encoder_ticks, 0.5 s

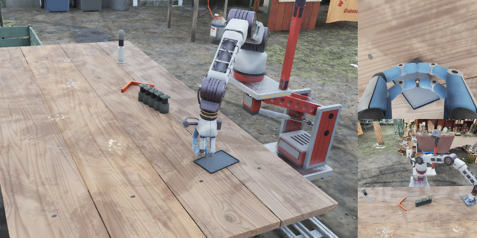R joints -43 64 57 -4 57 149, 848 506 795, 6 -2 -100, -23 -97 0, 0, tips 18 -6 130, 18 6 129, -18 11 131, -18 -11 131. Torso joints 380. Base. Camera 1531 1578 1544, -43 -79 -44, -89 44 7
1553,2782,2692,2002,2696,3739,0,18,-6,130,18,6,129,-18,11,131,-18,-11,131,380,0,0,2048

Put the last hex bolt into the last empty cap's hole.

1627,2743,2740,2075,2745,3537,0,18,-5,129,18,3,128,-18,4,128,-18,-3,127,380,0,0,2048
